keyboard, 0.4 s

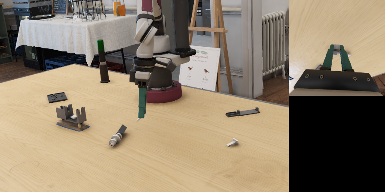R -46 423 1175, -14 99 2, -13 0 -99, 20. Camera 505, -3 30 95, 100 9 0

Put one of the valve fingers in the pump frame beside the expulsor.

> a71 r17 w41 k4 e10 l11 x20
